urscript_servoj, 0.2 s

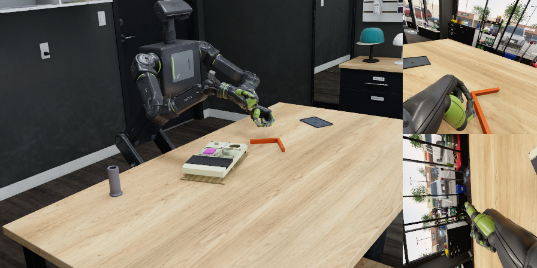R joints 52 28 -23 78 29 -39 143, 750 -257 297, 78 56 27, 58 -51 -64, 0, tips 64 95 80, 22 32 66, 5 28 63, -11 27 62, -28 38 71. L joints 58 16 -76 90 4 -70 135, 612 -28 61, 50 -56 -66, -76 -65 -1, 0, tips 17 -39 106, 19 -51 108, 7 -44 67, -10 -41 60, -22 -41 54. Torso joints 337. Base. Camera 1712 -1724 731, -62 71 -32, 76 64 -6
servoj([0.9070, 0.4962, -0.4060, 1.3677, 0.5139, -0.6887, 2.5041]) # right
rq_move(255) # right
set_thumb([0.064, 0.095, 0.080]) # right
set_index([0.022, 0.032, 0.066]) # right
set_middle([0.005, 0.028, 0.063]) # right
set_ring([-0.011, 0.027, 0.062]) # right
set_little([-0.028, 0.038, 0.071]) # right
servoj([1.0097, 0.2843, -1.3335, 1.5657, 0.0646, -1.2254, 2.3622]) # left
rq_move(255) # left
set_thumb([0.017, -0.039, 0.106]) # left
set_index([0.019, -0.051, 0.108]) # left
set_middle([0.007, -0.044, 0.067]) # left
set_ring([-0.010, -0.041, 0.060]) # left
set_little([-0.022, -0.041, 0.054]) # left
set_torso([0.337])
set_base([0.000, 0.000, 0.0000])

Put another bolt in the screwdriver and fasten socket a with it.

servoj([0.9094, 0.4969, -0.4071, 1.3681, 0.5165, -0.6952, 2.5042]) # right
set_thumb([0.063, 0.096, 0.080]) # right
set_index([0.022, 0.035, 0.062]) # right
set_middle([0.005, 0.033, 0.058]) # right
set_ring([-0.012, 0.030, 0.057]) # right
set_little([-0.028, 0.039, 0.069]) # right
servoj([1.0011, 0.2323, -1.3540, 1.5282, 0.0068, -1.1237, 2.3796]) # left
set_thumb([0.018, -0.042, 0.104]) # left
set_index([0.020, -0.049, 0.106]) # left
